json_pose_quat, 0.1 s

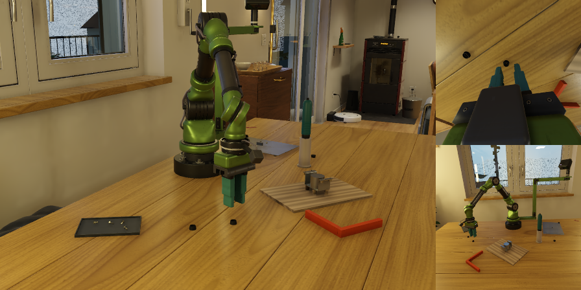R 275 -326 821, 0 0 -100, 36 93 0, 27. Camera 716 -1305 1244, -43 87 -26, 90 45 1
{"arm": {"position": [0.275, -0.326, 0.821], "rotation": [0.000, 0.185, 0.983, 0.001], "gripper": 0.027}}

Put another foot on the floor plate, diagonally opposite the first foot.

{"arm": {"position": [0.271, -0.331, 0.806], "rotation": [0.000, 0.189, 0.982, 0.001]}}
